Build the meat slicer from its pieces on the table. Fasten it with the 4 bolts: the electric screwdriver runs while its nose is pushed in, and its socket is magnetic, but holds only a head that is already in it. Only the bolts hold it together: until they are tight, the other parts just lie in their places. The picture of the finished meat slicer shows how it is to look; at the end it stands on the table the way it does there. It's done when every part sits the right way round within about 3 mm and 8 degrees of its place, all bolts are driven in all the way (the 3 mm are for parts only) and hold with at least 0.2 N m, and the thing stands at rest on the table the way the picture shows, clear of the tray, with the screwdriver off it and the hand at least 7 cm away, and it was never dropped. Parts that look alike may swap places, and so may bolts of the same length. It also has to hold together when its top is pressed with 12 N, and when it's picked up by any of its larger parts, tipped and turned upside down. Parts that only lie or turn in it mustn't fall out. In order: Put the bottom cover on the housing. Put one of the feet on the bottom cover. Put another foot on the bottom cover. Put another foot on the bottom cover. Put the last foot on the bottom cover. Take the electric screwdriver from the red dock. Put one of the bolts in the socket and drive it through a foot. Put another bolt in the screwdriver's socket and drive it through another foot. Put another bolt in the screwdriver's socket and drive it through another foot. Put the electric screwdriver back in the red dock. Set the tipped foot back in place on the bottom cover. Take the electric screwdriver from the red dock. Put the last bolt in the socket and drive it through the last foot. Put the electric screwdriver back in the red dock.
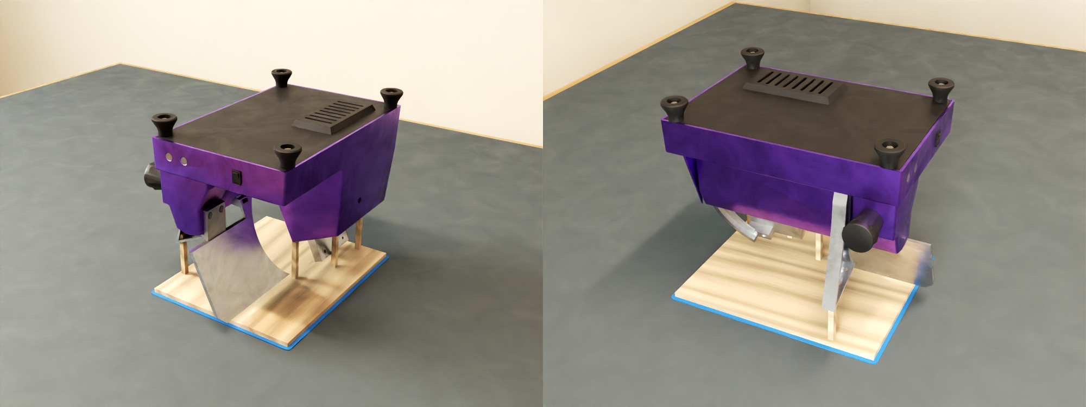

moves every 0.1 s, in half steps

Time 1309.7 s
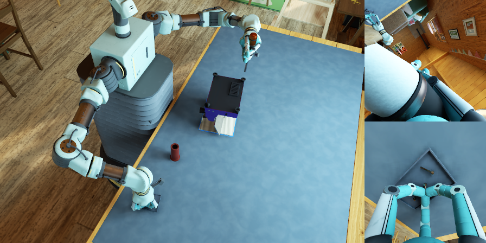C552 R462818383499600500511500401000t500492631i507504631m493504631e399731395 L573717506482499402598499482022t500477638i512488655m485492656e545743618

Lt504487489
Lt504486489
Lt504487490
Lt504487490i500507500
Lt504486488
Lt504486488i500507500
Lt504485488i500508499
Lt504487490i497509498
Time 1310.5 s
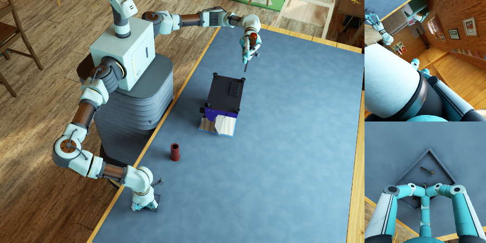C552 R462818383499600500511500401000t500492631i507504631m493504631e399731395 L573717506482499402598499482024t500479639i516485657m485492656e545743618

Lt504486489i494511497
Lt504485488i492512497m502509498
Lt504485488i497510498
Lt504485488i493513496
Lt504485488i498510498
Lt504485488i493513496m500508499
Lt504485488i494512496
Lt504485488i500509497m499508499
Lt504485488
